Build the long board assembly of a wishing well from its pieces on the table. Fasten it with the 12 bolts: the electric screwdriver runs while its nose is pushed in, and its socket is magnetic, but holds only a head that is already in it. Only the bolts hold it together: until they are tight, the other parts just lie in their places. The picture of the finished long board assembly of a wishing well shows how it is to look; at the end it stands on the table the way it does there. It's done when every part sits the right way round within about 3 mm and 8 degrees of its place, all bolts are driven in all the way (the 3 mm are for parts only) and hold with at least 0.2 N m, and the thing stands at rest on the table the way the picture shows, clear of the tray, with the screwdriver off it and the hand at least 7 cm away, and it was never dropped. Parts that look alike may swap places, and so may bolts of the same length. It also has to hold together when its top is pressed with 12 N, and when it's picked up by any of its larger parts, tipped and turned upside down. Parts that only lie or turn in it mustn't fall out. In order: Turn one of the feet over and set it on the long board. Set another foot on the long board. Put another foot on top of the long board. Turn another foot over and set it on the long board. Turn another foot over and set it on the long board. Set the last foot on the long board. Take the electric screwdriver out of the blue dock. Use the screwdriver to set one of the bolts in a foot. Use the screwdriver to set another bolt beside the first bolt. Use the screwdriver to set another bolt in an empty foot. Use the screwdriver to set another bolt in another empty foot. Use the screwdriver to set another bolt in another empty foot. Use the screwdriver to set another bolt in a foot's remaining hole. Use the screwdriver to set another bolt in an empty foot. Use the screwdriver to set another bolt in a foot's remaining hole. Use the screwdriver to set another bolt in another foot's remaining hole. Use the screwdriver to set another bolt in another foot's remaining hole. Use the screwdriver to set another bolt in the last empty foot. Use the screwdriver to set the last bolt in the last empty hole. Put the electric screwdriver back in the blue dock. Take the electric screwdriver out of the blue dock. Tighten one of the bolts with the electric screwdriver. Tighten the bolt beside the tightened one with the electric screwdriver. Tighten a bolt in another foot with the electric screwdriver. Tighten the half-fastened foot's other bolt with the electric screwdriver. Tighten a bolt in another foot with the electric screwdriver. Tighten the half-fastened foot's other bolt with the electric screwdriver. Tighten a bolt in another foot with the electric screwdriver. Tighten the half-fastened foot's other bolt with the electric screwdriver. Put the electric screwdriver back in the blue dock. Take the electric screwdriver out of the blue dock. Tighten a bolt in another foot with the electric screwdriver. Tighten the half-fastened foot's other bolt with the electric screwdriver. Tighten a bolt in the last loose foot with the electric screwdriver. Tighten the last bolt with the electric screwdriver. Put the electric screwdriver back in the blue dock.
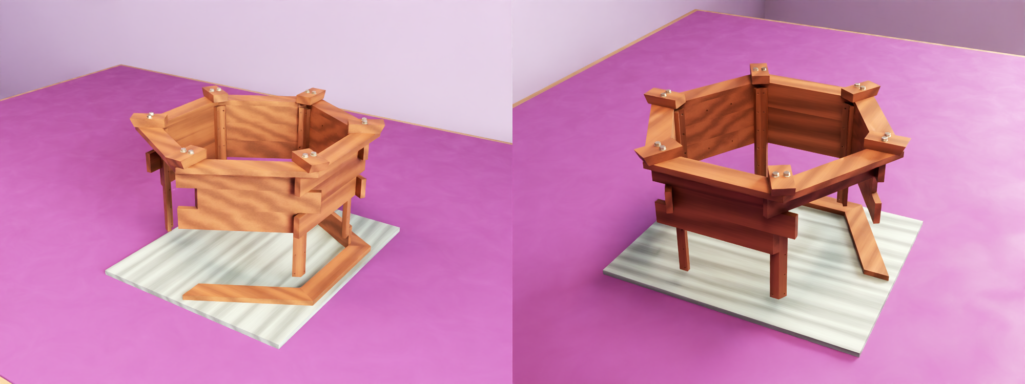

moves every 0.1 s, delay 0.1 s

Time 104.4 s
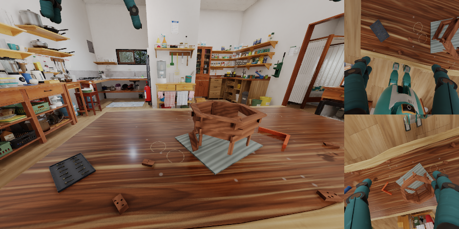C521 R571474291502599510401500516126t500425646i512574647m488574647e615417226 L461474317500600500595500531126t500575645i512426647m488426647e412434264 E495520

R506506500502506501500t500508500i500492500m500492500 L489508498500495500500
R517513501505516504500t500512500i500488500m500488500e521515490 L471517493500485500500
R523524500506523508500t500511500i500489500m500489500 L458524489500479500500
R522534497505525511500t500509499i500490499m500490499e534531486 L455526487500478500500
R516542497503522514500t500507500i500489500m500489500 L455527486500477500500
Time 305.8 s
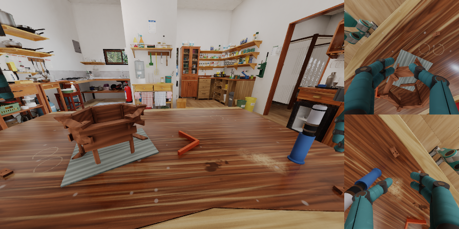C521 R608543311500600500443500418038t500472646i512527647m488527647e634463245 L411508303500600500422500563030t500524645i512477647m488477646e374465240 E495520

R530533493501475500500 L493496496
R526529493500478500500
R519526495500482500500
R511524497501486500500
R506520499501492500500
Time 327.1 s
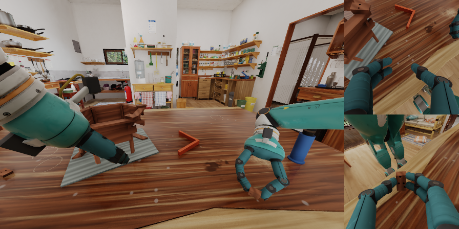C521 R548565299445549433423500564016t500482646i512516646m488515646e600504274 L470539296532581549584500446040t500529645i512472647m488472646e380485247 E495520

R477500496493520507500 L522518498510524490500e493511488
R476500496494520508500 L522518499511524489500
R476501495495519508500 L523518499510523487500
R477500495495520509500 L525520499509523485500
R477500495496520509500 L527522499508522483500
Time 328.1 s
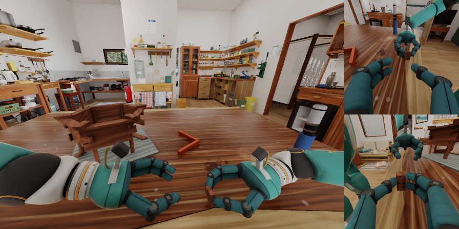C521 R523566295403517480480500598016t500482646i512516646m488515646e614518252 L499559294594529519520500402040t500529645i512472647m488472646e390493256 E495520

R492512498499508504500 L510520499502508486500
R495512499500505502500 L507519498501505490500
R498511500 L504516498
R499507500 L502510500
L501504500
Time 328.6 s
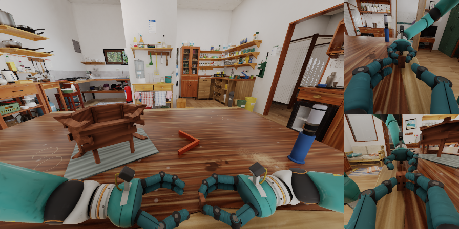C521 R519572295401512491491500600016t500482646i512516646m488515646e612525247 L503569293599511510510500400040t500529645i512472647m488472646e402507259 E495520

L500501500
hold
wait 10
Rm500491497
hold
hold
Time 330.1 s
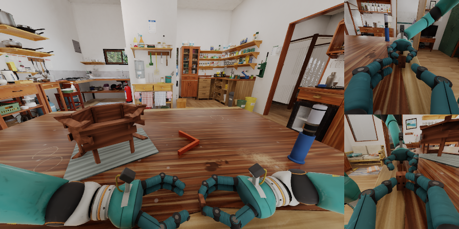C521 R519572294401512491490500600016t500482646i512516646m488515646e612526247 L503569293599512510510500400040t500529645i512472647m488472646e403508259 E495520

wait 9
Rt500512495i500492497
R500501500t500510497i500494498m500493498
R500502500t500508497i500495498m500495498
R500503500t500506498i500496499
R500503500m500496498
R500503500t500505498i500496499m500496499
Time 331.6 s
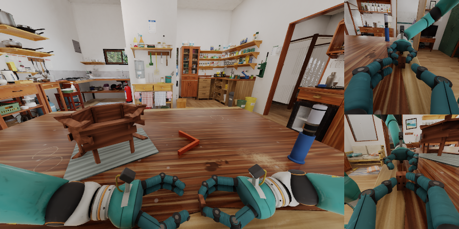C521 R519573295401512491490500600017t500482646i512516646m488516646e612526247 L503569293599512510510500400040t500529645i512472647m488472646e403508259 E495520

R500503500i500496499
R500503500t500504499m500496499
R500503500t500504499i500497499m500497499
R500499500t500502500i500499500m500499500
Rt500499500i500501500m500501500
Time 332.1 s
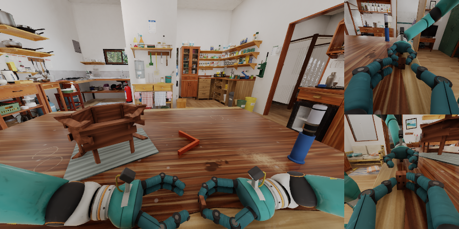C521 R519574295401512491490500600018t500482646i512516646m488516646e611527247 L503569293599512510510500400040t500529645i512472647m488472646e403508259 E495520

Rt500498500i500502500m500502500
Rt500497500i500504500m500503500
Rt500496500i500505500m500504500
Rt500494499i500506500m500506500
R502500500i500505500
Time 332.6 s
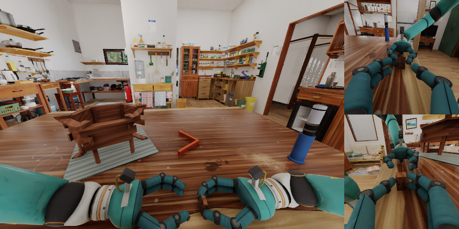C521 R519573294401512491490500600024t500478646i512520647m488519647e611527247 L503569293599512510510500400040t500529645i512472647m488472646e403508259 E495520

R505499501m500504500
R512497501t500499500
R520494502
R527490502
R534486502
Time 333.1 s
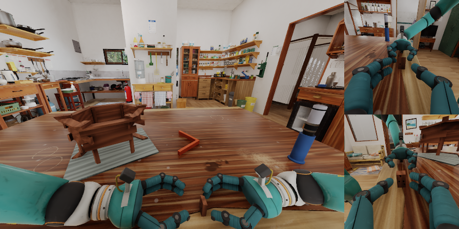C521 R525572295401512491491500600034t500474645i512525647m488525647e614525246 L503569293599512510510500400040t500529645i512472647m488472646e403508259 E495520

R529487502
R515493501
hold
hold
hold
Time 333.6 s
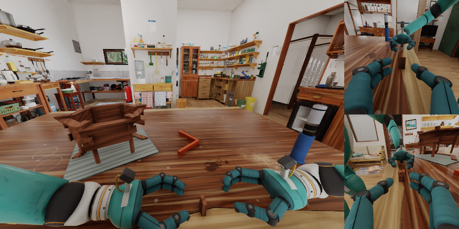C521 R535567296401512491491500600034t500474645i512525647m488525647e619520244 L503569293599512510510500400040t500529645i512472647m488472646e403508259 E495520

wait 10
L503502500t500499500i500501500
L508505500t500496499i500504499m500503499
L513507500500501501500t500492499i500506499m500506499
L517508501t500490497i500508498m500508498
L517507501500500501500t500492498i500507499m500507499
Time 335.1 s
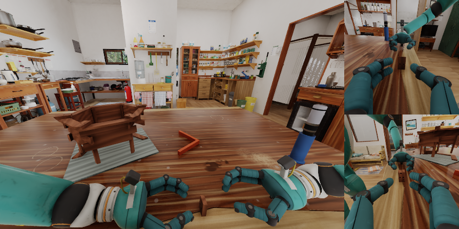C521 R535567296401512491490500600034t500474645i512525647m488525647e619520244 L506571293599512509509500400034t500526645i512475646m488474646e406509260 E495520

L516505500499500501500t500494499i500506499m500506499
L513502500t500505503i500497502m500497502
L510501501t500507503i500495502
L506501501i500495501
L502501500
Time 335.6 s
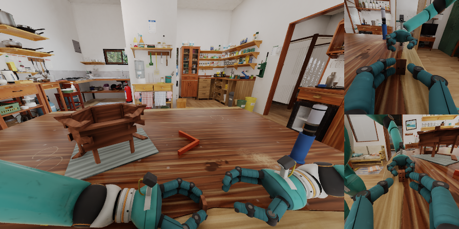C521 R535567296401512491490500600034t500474645i512525647m488525647e619520244 L514573294599513509509500400027t500522645i512478647m488478646e412512261 E495520

Lt500501500
Lt500495500i500504500m500505500
L500500500
Lt500494500i500505500m500506500
Lt500494500i500505500m500506500
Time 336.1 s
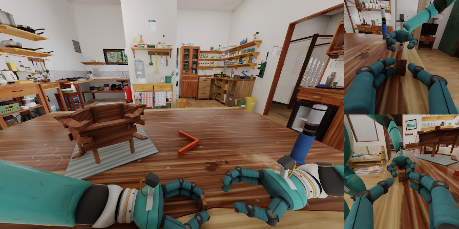C521 R535567296401512491490500600034t500474645i512525647m488525647e619520244 L515573294599513509509500400024t500521646i512479647m488480647e412512261 E495520

Lt500494500i500505500m500505500
Lt500499500i500505500m500501500
Lt500497499i500501500m500503499
Lt500493497i500503498m500506498
Lt500489496i500505498m500508497
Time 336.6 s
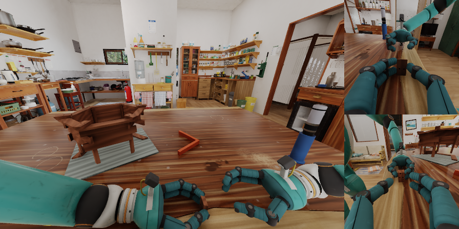C521 R535567296401512491490500600034t500474645i512525647m488525647e619520244 L515573294599513509509500400019t500518646i512482647m488483647e412512261 E495520

Lt500489496i500507498m500509497
Li500508498
hold
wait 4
Li500507497
hold
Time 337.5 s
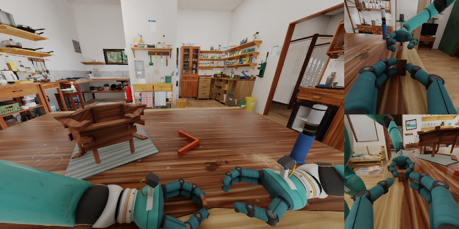C521 R535567296401512491490500600034t500474645i512525647m488525647e619520244 L515573294599513509509500400017t500517646i512483647m488483647e412512261 E495520

hold
hold
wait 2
L500499500
R500495500 L500490500
R500488500 L500479501m500509497
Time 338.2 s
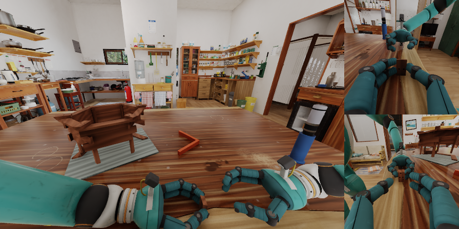C521 R535567296401512491490500600034t500474645i512525647m488525647e619520244 L515573294599513509509500400017t500517646i512483646m488483647e412512261 E495520

R500489500 L500466501
L499456501
L499450500
L499449500
L500449500
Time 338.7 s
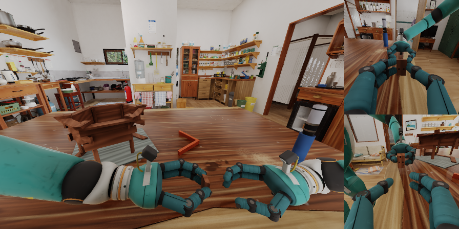C521 R535564296401512491490500600034t500474645i512525647m488525647e621518244 L514554294599514509509500400017t500517646i512483646m488483647e404500263 E495520

L501452499
L501457499
L501462500
L500468500
L500474501
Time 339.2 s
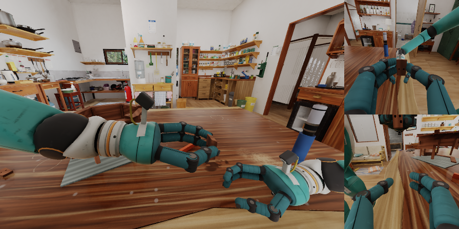C521 R535564296401512491490500600034t500474645i512525647m488525647e621518244 L515530294599514509509500400017t500517646i512483646m488483647e397484264 E495520

L500485501i500507498
L500494500
hold
L500500500
hold
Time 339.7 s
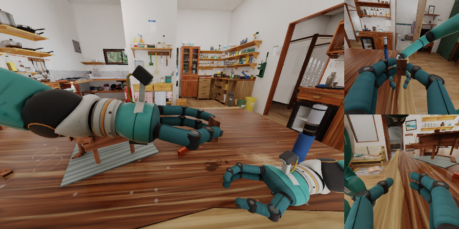C521 R535564296401512491490500600034t500474645i512525647m488525647e621518244 L514522294599513509509500400017t500517646i512483646m488483647e396479264 E495520

hold
B505500500
B518499500
B533498500
B546498500
B554498500
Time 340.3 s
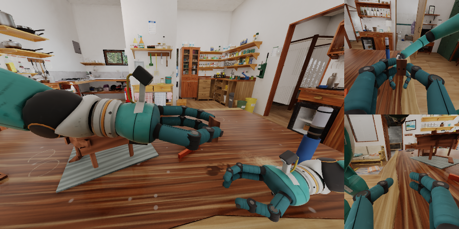C521 R535564296401512491491500600034t500474645i512525647m488525647e621518245 L514522294599513509509500400017t500517646i512483646m488483647e396479265 E495520

B556497500
B551497500
B542498500
B528499500
B514499500
